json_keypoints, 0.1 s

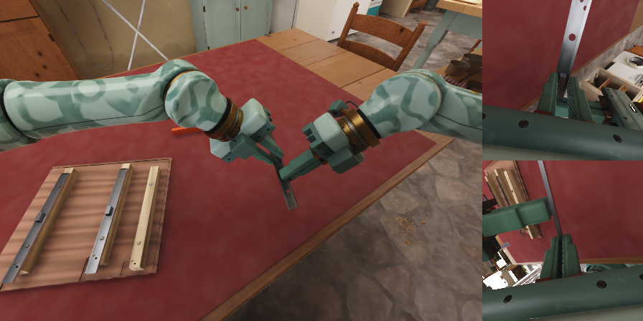R 441 -131 881, -1 71 -71, 0 -71 -71, 3. L 489 -112 883, 0 -69 -72, 1 -72 69, 15. Base. Head -8 50. Camera 220 -11 1201, 64 -9 -77, -13 -99 0
{"right": {"points": [442.1, -215.8, 965.6, 441.3, -122.7, 889.0, 441.3, -139.2, 872.5]}, "left": {"points": [489.3, -28.9, 970.0, 489.1, -124.4, 895.2, 488.7, -99.1, 871.1]}, "base": [0.0, 0.0, 0.000], "head": [-0.133, 0.874]}

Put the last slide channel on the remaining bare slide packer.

{"right": {"points": [442.0, -215.7, 965.7, 441.3, -123.8, 887.9, 441.3, -137.9, 873.8]}, "left": {"points": [488.8, -28.9, 970.4, 488.6, -118.9, 890.5, 488.4, -104.5, 876.7]}, "base": [0.1, -0.2, 0.000], "head": [-0.131, 0.874]}
